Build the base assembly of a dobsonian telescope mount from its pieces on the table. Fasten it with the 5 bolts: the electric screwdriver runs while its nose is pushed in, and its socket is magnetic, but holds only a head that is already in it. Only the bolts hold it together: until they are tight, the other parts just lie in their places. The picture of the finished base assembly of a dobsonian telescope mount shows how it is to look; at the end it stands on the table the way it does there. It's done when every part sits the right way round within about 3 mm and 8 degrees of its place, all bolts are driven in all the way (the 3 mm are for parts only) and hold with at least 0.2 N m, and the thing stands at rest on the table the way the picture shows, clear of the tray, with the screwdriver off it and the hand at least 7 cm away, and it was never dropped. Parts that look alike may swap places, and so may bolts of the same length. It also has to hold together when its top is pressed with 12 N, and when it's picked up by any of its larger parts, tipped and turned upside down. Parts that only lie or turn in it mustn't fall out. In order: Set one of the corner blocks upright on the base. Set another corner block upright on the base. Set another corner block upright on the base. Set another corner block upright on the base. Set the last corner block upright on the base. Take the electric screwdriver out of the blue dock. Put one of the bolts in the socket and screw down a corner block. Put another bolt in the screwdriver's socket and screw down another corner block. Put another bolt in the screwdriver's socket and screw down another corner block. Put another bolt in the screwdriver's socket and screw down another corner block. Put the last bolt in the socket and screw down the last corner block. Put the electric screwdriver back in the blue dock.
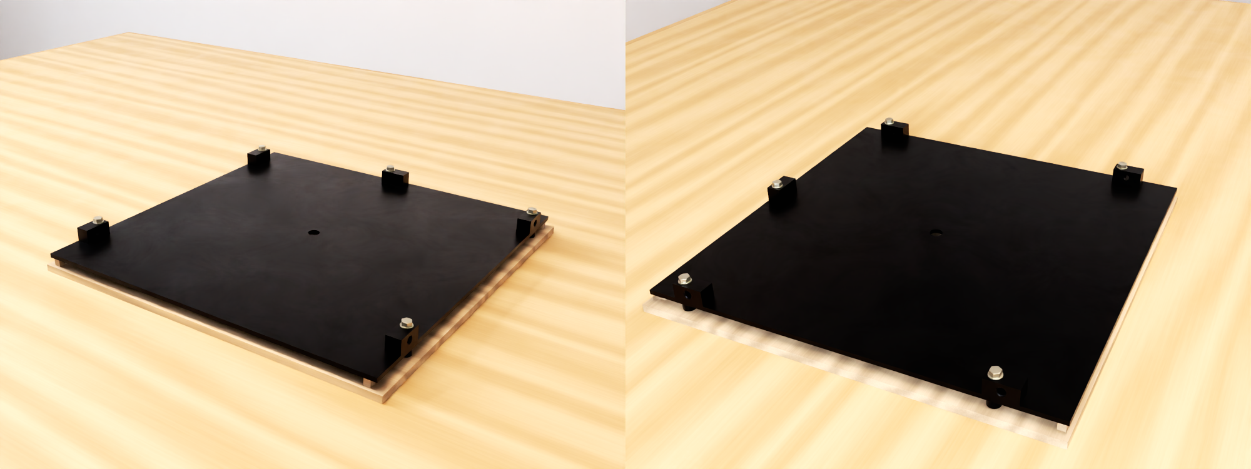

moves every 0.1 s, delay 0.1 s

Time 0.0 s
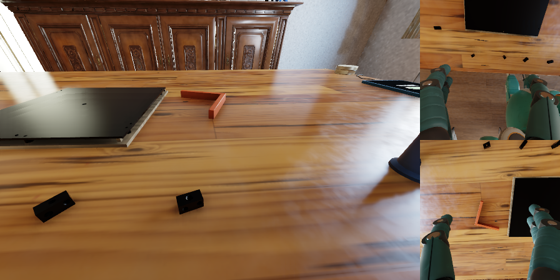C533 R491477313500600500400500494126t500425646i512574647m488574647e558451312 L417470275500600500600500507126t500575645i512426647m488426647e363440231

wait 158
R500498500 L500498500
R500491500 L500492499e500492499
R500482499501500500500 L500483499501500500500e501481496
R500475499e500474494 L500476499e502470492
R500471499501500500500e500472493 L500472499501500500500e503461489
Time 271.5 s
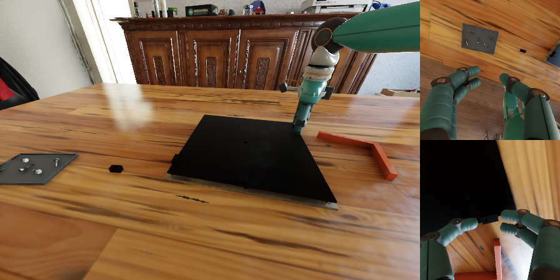C533 R572558355500600500555500584035t500472629i512524630m488523630e605490288 L416502306500600500599500513031t500525645i512476646m488476647e371448246

Rt500500501
Rt500501500
Rt500502500
hold
Rt500502500
hold
Rt500502500
hold
hold
hold
hold
Ri500499501
hold
hold
hold
hold
Rt500499500
hold
Ri500501500
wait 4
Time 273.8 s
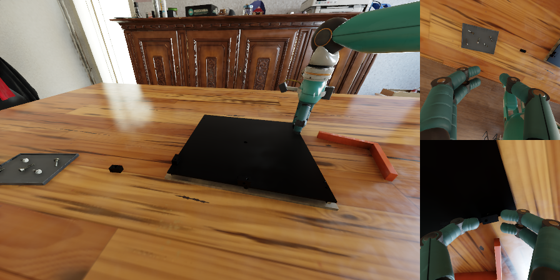C533 R572558355500600500555500584031t500475629i512524630m488523630e605490288 L416502306500600500599500513031t500525645i512476646m488476647e371448246

hold
hold
hold
hold
Rt500501500
hold
hold
hold
Rt500499500
hold
hold
hold
Ri500501501
hold
hold
hold
hold
hold
hold
hold
hold
hold
hold
hold
hold
hold
hold
hold
hold
hold
hold
hold
hold
hold
hold
hold
hold
Ri500502501
hold
hold
hold
hold
hold
hold
hold
hold
hold
hold
hold
hold
hold
hold
hold
hold
hold
hold
hold
hold
hold
hold
hold
hold
hold
hold
Ri500501501
hold
hold
hold
hold
hold
hold
hold
hold
hold
hold
hold
hold
hold
hold
hold
hold
hold
hold
hold
hold
hold
hold
hold
hold
hold
hold
hold
hold
hold
hold
hold
hold
hold
Ri500502501
hold
hold
hold
hold
hold
hold
hold
hold
Ri500501501
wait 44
Ri500502500
hold
hold
hold
Ri500501501
Ri500500501
hold
hold
hold
Ri500500501
hold
hold
hold
Ri500499500
hold
hold
hold
hold
hold
hold
hold
hold
hold
hold
hold
hold
hold
hold
hold
hold
hold
hold
hold
Lt500501500i500499500m500499500
R500498500 L503502500500501500500
R500495500 L506505501500502500500t500502500i500498500m500498500
R500488500 L511511502500504500500m500498500
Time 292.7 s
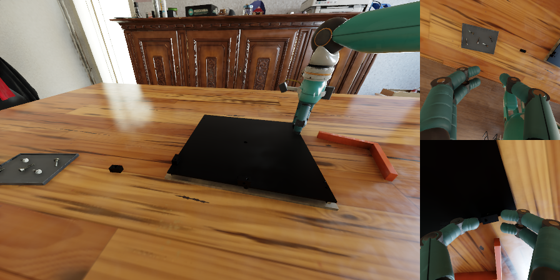C533 R572557355500600500555500584032t500475629i512524631m488523630e605490288 L416503306500600500599500513033t500525645i512475646m488476647e371448247

R500482500 L516517503500506500500t500502500i500498500m500498500
R500474501 L522522504500508500500m500498500
R500467501 L525527506500509500500t500502500i500498500m500498500
R500465500 L527532506500510500500
R500468500499500500500 L528534506500510500500t500502500i500498500m500498500
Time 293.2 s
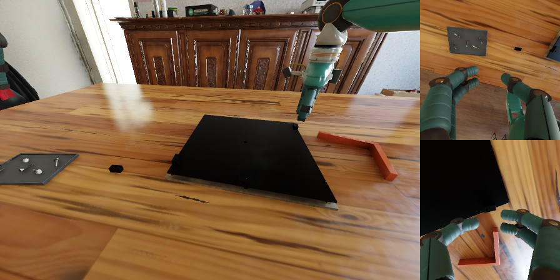C533 R572545355500600501555499584032t500475629i512524631m488523630e607485288 L426513308500600500600500500038t500528645i512473647m488473647e373453255

R500475499 L528537506500510500500
R500483499 L526539506501510500500t500502500i500498500m500498500
R500491500 L527541505501510499500e515522521
L527542505500510499500
L524540505500509500500
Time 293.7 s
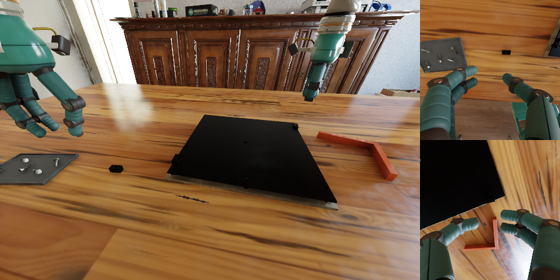C533 R572534355500600500555500584032t500475629i512524631m488523630e607480289 L441534311500600500598500481043t500530645i512470647m488471647e381465268

L521536504501508500500
L515526503501506500500
L509517502500503500500
L504508501
hold
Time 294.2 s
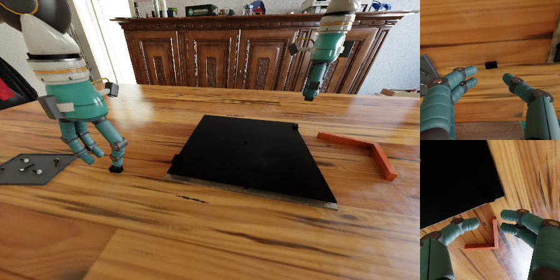C533 R572534355500600500555500584032t500475629i512524631m488523630e607480289 L451550313500600500595500469043t500531645i512470647m488470647e388476275

L500501500
hold
hold
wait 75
L500500500500496500500
L500500500500490500500i500501500m500501500
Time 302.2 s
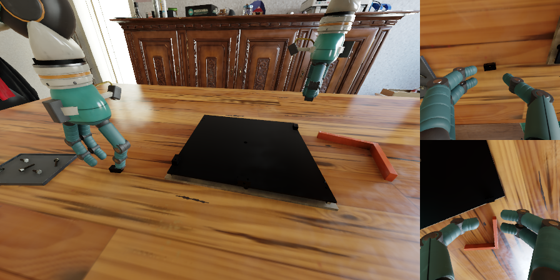C533 R572534355500600500555500584032t500475629i512524631m488523630e607480289 L451551313500600500595500469043t500531645i512470647m488470647e389477275

L500500500500481500500
L500500500500473500500
L500500500500465500500t500499500
L500500501501461500500t500500501m500501500
L500501500501458500500t500497499i500503499m500503499e500502500
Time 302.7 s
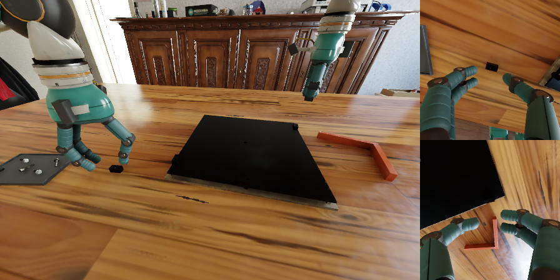C533 R572534355500600500555500584032t500475629i512524631m488523630e607480289 L451551313500600500598500518042t500530645i512471647m488471647e389478275

L500501500500458500500t500495499i500504499m500505499
L500500500500458500500t500499500i500501500m500501500
L500500500500458500500
L500501500500458500500
L500501501500458500500t500499500m500500501
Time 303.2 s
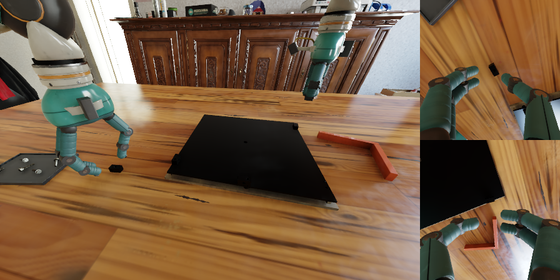C533 R572533355500600500555500584032t500475629i512524631m488523630e607480289 L451551313500600500556500583038t500528645i512473646m488474646e388480274

L501500501500457500500t500499500m500499500
L500500500500457500500m500501500
L500500500500458500500i500501500m500500499e500502499
L500501500500458500500i500500501m500501500
L500500500500458500500i500501500
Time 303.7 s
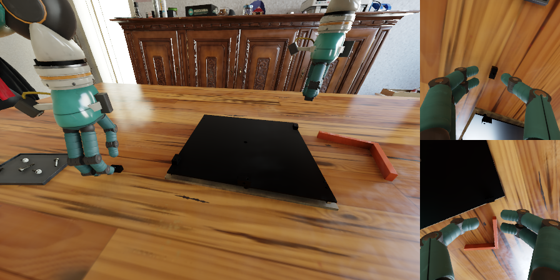C533 R572533355500600500555500584032t500475629i512524631m488523630e607480289 L451552313500600500479500598037t500528645i512473646m488474646e389483274

L500501500500457500500
L500501501500460500500
L500503501500463500500
L500505500500469500500
L500508500500477500500
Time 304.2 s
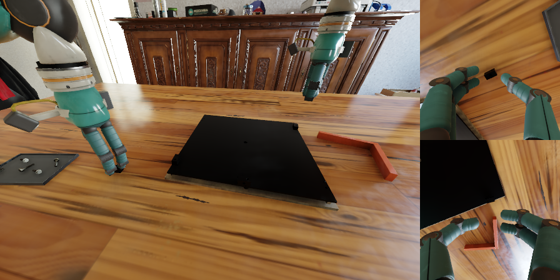C533 R572534355500600500555500584032t500475629i512524631m488523630e607480289 L451553314500600500421500562037t500528645i512474646m488474647e389486273

L500510500500487500500
L500510500500494500500
L500507500
L500504500t500496500i500504500m500504500
Li500505500m500505500
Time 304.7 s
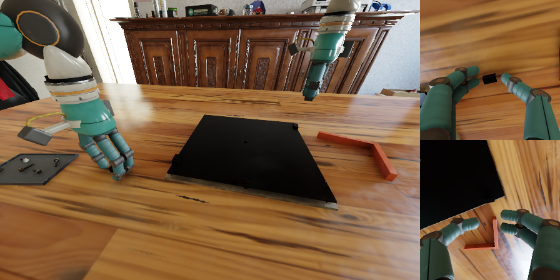C533 R572534355500600500555500584032t500475629i512524631m488523630e607480289 L451557314500600500409500541037t500528645i512474646m488474647e390490272

Lt500495500m500505500
Lt500496500i500505500m500505500
Lt500496500i500505500m500505500
Lt500496500m500505500
Lt500496500i500505500m500505500
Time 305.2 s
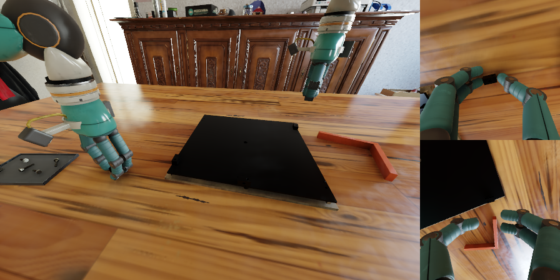C533 R572534355500600500555500584032t500475629i512524631m488523630e607480289 L451557314500600500409500542022t500521645i512481646m488482647e390490272

Lt500501500i500505500m500501500
Lt500501500i500505500
Li500505500
Li500505500
Li500505500
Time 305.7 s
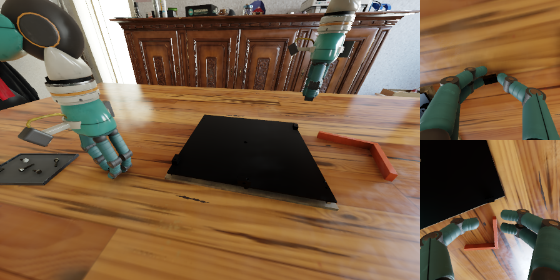C533 R572534355500600500555500584032t500475629i512524631m488523630e607480289 L451557314500600500409500542018t500521646i512488647m488483647e390490272

Li500505500
Li500505500
Lt500499500i500501500m500502500
Lt500496499i500501499m500504499
Lt500493498i500503498m500506498
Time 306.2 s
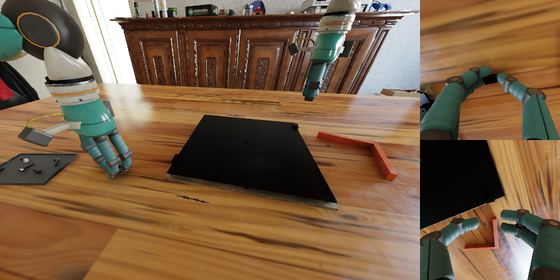C533 R572534355500600500555500584032t500475629i512524631m488523630e607480289 L451557314500600500409500542015t500521646i512493647m488483647e390490272

hold
Lt500494498i500503499m500507498
L500498500
L500496499501503499500
L500494499502508498500e495492498
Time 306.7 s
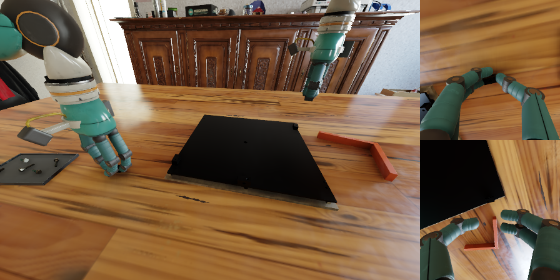C533 R572534355500600500555500584032t500475629i512524631m488523630e607480289 L451557314500600500409500542011t500518645i512497645m488483647e390490272

L499493498503516497500
L498492497505524495500
L498493495507530494500m500508497
L498494494509535494500
L498494494511538495500
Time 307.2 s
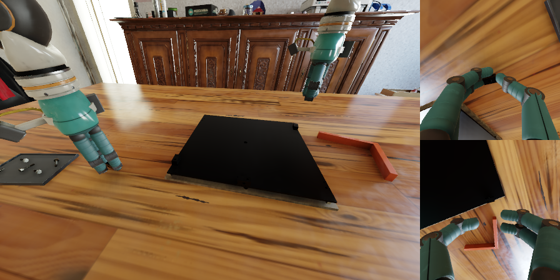C533 R572534355500600500555500584032t500475629i512524631m488523630e607480289 L451553312510599507435501576011t500518645i512497645m488483647e384485268

L498495494512538496500
L498496495513537496500
L498497495515537497500e485487481
L498497494517537498500
L498498494517536499500
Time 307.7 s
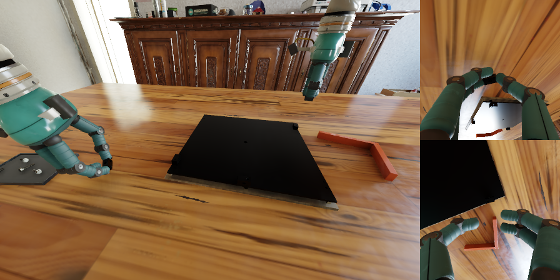C533 R572534355500600500555500584032t500475629i512524631m488523630e607480289 L450550309526595520499480598011t500518645i512497645m488483647e375480257

L498498495519536500500
L499499495520535501500
L498499495521534502500
L498500494522534503500
L498501494523532504500e494489486
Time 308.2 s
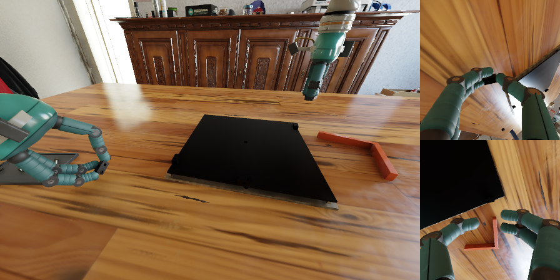C533 R572533355500600500555500584032t500475629i512524631m488523630e607480289 L450549307541586530553451569011t500518645i512497645m488483647e369474247

L498502494524531504500
L498502494525530505500
L498503494526529506500
L498503495528529507500
L498503496528528507500
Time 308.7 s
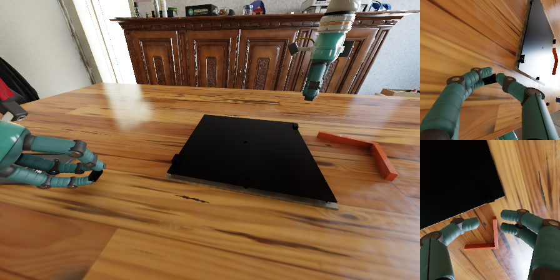C533 R572533355500600500555500584032t500475629i512524631m488523630e607480289 L449550303555573540581442495011t500518645i512497645m488483647e366470240

L498504495529526508500
L498505495530525508500
L498506494531524509500
L499506495532522510500
L499507495531520510500e498521483
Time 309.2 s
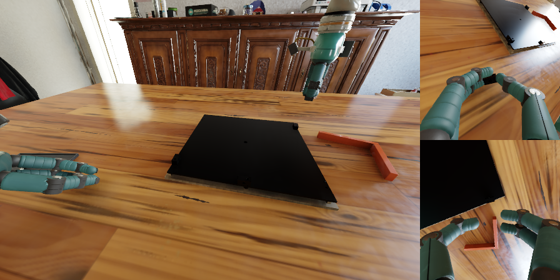C533 R572533355500600500555500584032t500475629i512524631m488523630e607480289 L448552301566559547571472436011t500518645i512497645m488483647e365472234

L498507495530518509500t500495499
L498507497526514508500e500515490
L499507497520510507500
L500506498513506505500
L499505499507503502500
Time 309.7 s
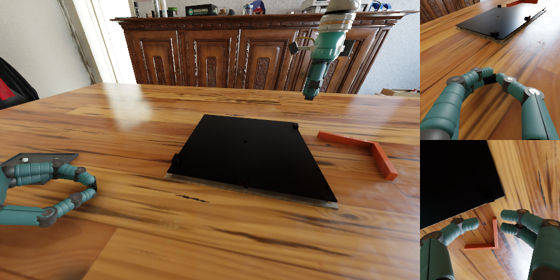C533 R572533355500600500555500584032t500475629i512524631m488523630e607480289 L447555299573544552548521415011t500518645i512497645m488483647e364482227

L500504500
L500503500e501498505
L500502500500500501500
hold
hold
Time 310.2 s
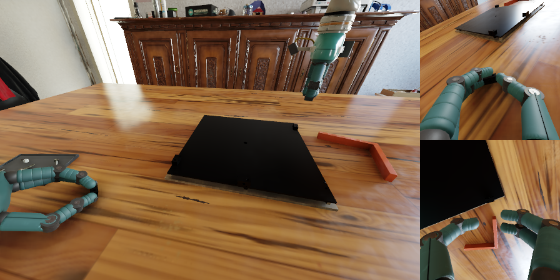C533 R572534355500600500555500584032t500475629i512524631m488523630e607480289 L447558299573542553545528415011t500518645i512497645m488483647e365484227

hold
hold
hold
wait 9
Lt500496499m500506498
Lt500499500m500502500
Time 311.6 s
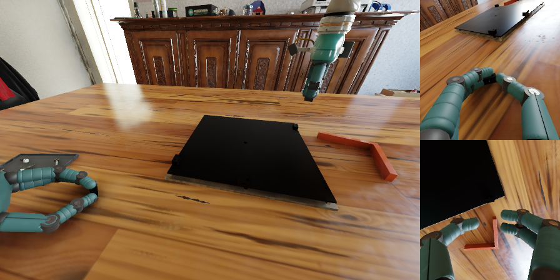C533 R572534355500600500555500584032t500475629i512524631m488523630e607480289 L447558299573542553545528415011t500518645i512497645m488483647e365484227

Lt500501500i500499500m500499500
Lt500502500i500497500m500498500
Lt500504500i500496500m500497500
Lt500505500i500495500m500496500
Lt500512500i500481501m500491499
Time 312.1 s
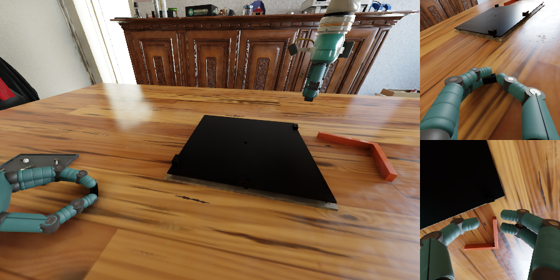C533 R572534355500600500555500584032t500475629i512524631m488523630e607480289 L447558299573542553545527415016t500520645i512494645m488480647e365484228

Lt500513500i500482501m500494499
Lt500513500i500485501
Lt500511501i500493501
Lt500510501
L500500499
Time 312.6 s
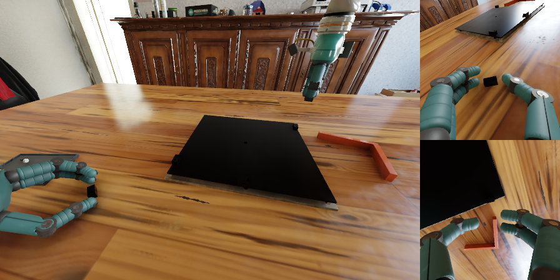C533 R572534355500600500555500584032t500475629i512524631m488523630e607480289 L447557299574542553546527415037t500529644i512476646m488474646e365483228

L500497499499500501500t500502501m500501500
L500494500496499502500t500498501i500502500m500502500
L500491500492498504500t500489499i500507499m500507499
L501491500485496508500t500482496i500512497m500512497
L501492502480494511500t500479493i500514495m500515495
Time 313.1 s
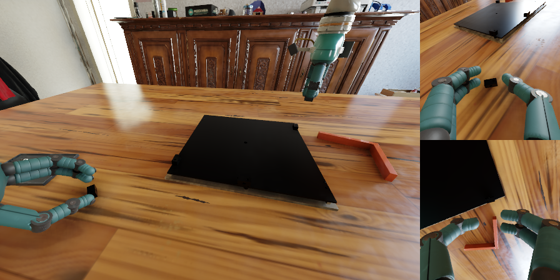C533 R572534355500600500555500584032t500475629i512524631m488523630e607480289 L447555299570550550546521414031t500526645i512479646m488478646e364479229

L501494502477491514500t500503501i500494501m500495501
L501496501475489516500t500510504
L502496500474488517500
L502497500475487518500
L501498501477486520500
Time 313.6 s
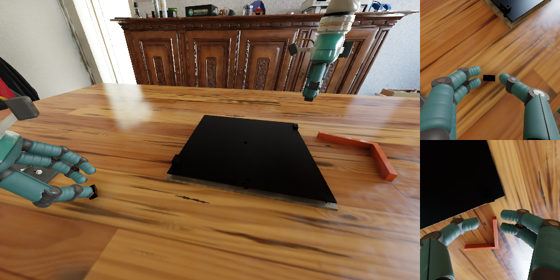C533 R572534355500600500555500584032t500475629i512524631m488523630e607480289 L447552299542585531561499420032t500525645i512476646m488476646e367470241

L501498501478486520500
L501498502481486519500
L502498501485488517500
L501499501490492513500
L500500501494495509500
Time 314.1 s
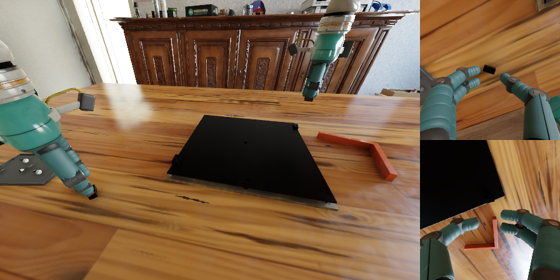C533 R572534355500600500555500584032t500475629i512524631m488523630e607480289 L447551299506600504579498439033t500526646i512475646m488475646e378475262

L500501500497497504500
L500501500499499501500
hold
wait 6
Lt500505502i500495502m500495502
Lt500516504i500481504m500482504
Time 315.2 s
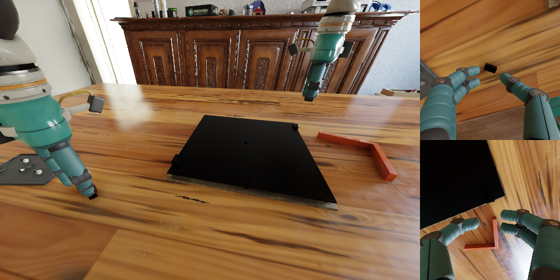C533 R572534355500600500555500584032t500475629i512524631m488523630e607480289 L447552299500600500581500442034t500526646i512475646m488475646e381477267

Lt500536503i500469503m500464503
Lt500542499i500459499m500460499
Lt500533496i500471497m500473497
Lt500516496i500481496m500483496
Lt500506498
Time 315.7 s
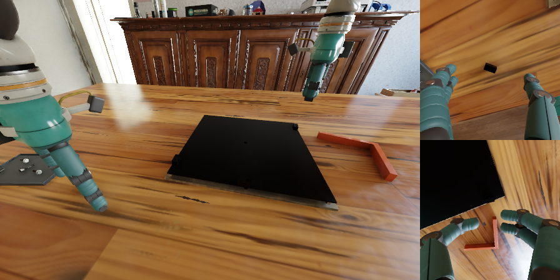C533 R572534355500600500555500584032t500475629i512524631m488523630e607480289 L447552299500600500581500442118t500569648i512434649m488434649e381477267

Lt500502499
hold
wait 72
Lt500493500i500506500m500507500
Lt500492501i500502501m500503501
Lt500491503i500507502m500507502
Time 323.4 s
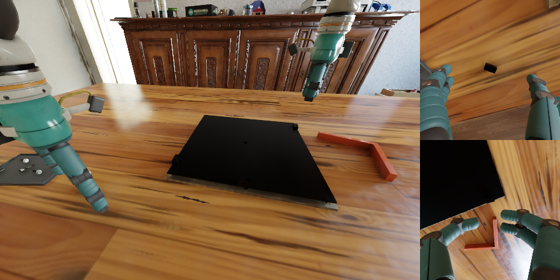C533 R572534355500600500555500584032t500475629i512524631m488523630e607480289 L447552299500600500581500442124t500571646i512430647m488430647e381477267

Lt500482503i500515503m500514503
Lt500474504i500522504m500522504
Lt500478502i500518503
Lt500485499i500513500m500513500
Lt500491498i500509499m500508499
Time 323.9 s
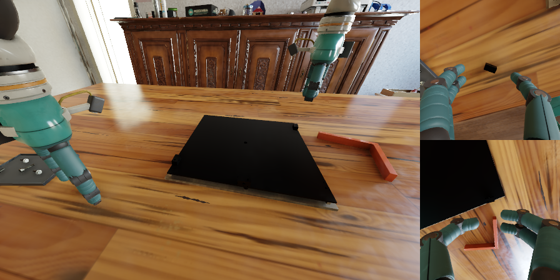C533 R572534355500600500555500584032t500475629i512524631m488523630e607480289 L447552299500600500581500442076t500544651i512451651m488451651e381477267

Lt500494497i500506498m500506498
Lt500525496i500481496m500482496
hold
Li500483497
hold
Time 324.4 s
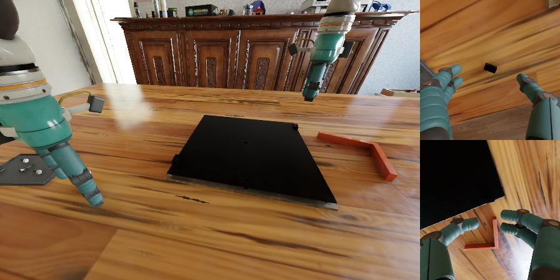C533 R572534355500600500555500584032t500475629i512524631m488523630e607480289 L447552299500600500581500442101t500559647i512441648m488441648e381477267

hold
hold
Lm500499500
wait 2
Lt500494500i500507500m500507500
Li500501500m500501500
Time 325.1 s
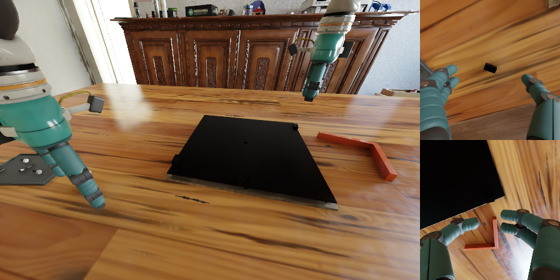C533 R572534355500600500555500584032t500475629i512524631m488523630e607480289 L447552299500600500581500442110t500564646i512437647m488437647e381477267

L501501500t500491501i500506501m500506501
L501502500t500484502i500512502m500512502
L500502500t500485501i500513501m500513501
L500501500500501500500t500479499i500518500m500518500
L500502500t500487498i500511499m500511499
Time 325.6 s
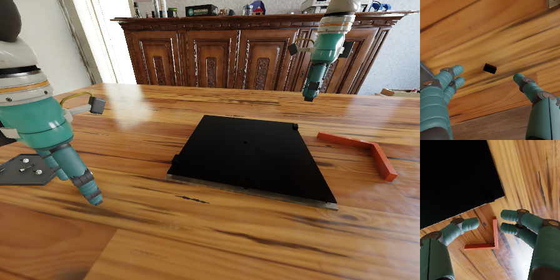C533 R572534355500600500555500584032t500475629i512524631m488523630e607480289 L447552299500600500581500442080t500547647i512450648m488449648e381477267

L500503500t500484496i500514498m500514498
L500504500t500484495i500515497m500515497
L500507500t500484495i500516497m500516497
L500510500t500490495i500511497
L500513500t500496497m500505498
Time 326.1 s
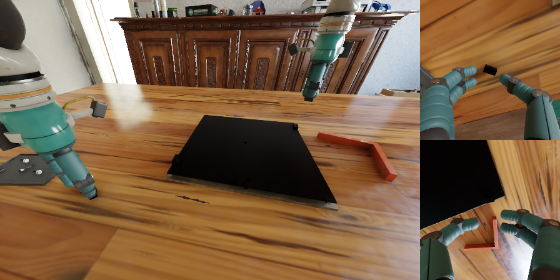C533 R572534355500600500555500584032t500475629i512524631m488523630e607480289 L447554299500600500581500441033t500522642i512472645m488472645e382478267

L499514500t500500498i500502498m500502498
L499513500t500501499i500500498m500501498
L500510500t500501499m500500499
L502510499t500500498i500498499m500499499
L502510498t500500498
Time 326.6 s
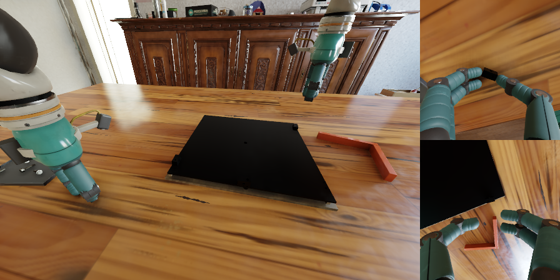C533 R572534355500600500555500584032t500475629i512524631m488523630e607480289 L447560299500600501581501441022t500519638i512479640m488479640e382481267

Lt500500498i500499500m500499500
Lt500500498i500499500
Lm500499500
Lt500500498i500499500
Lt500495492i500510487m500510487
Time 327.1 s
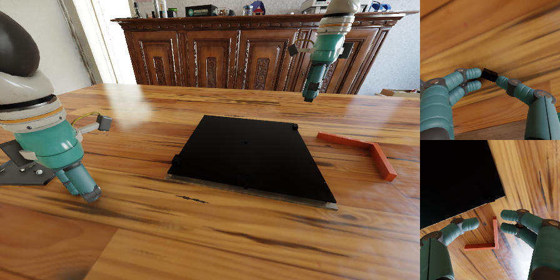C533 R572534355500600500555500584032t500475629i512524631m488523630e607480289 L447560299499600501581502441023t500518634i512478638m488478637e382482267

Lt500494489i500508489m500508489
Lt500489492i500513492m500514492
Lt500488498i500514499m500510500
Lt500491501i500512500m500505503
Lt500492499
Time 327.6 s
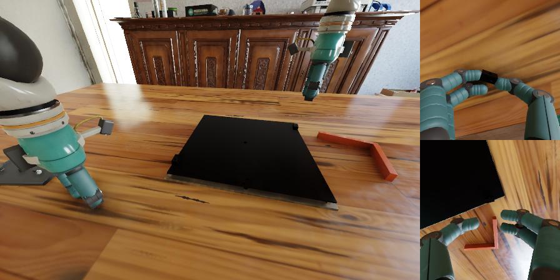C533 R572534355500600500555500584032t500475629i512524631m488523630e607480289 L447562298500600500581500441012t500515629i512481631m488491627e383482267

Li500512497m500500501
hold
Lt500493496i500511497
R499500500 Li500510497m500499500
Lt500494497m500499501
hold
hold
Lm500499500
Lt500495497
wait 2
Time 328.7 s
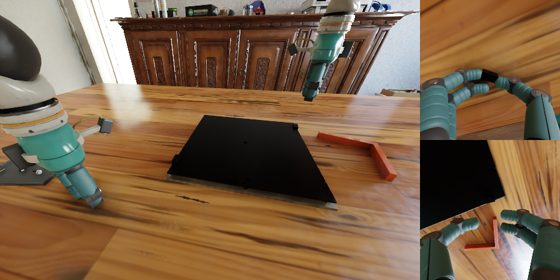C533 R572534355500600500555500584032t500475629i512524631m488523630e607480289 L447561299500600501581500441012t500515632i512481633m488491630e382482267

Lt500494497
hold
Lt500493497
Lm500501500
hold
hold
hold
hold
Lm500499500
Lt500494497
hold
hold
hold
Lt500493497
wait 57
R500500500 L500501500
R500496500 L500498500
R500489500 L500494500
R500480500 L500485500
R500473500 L500476500t500494497
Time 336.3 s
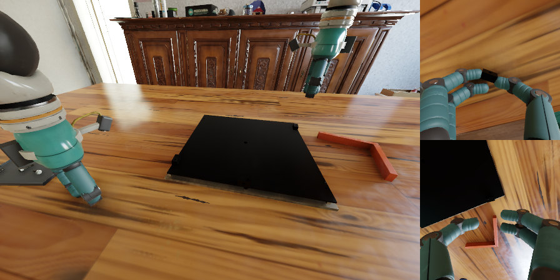C533 R572530354500600500555500584032t500475629i512524631m488523630e607479289 L447559299500600500581500441012t500515632i512481634m488491630e382482267

R500465500 L500471500
R500459500 L500471500t500495497
R500457500e498477504 L501477500
R500459500e498473503 L500484500
R500462500e498472502 L500491501
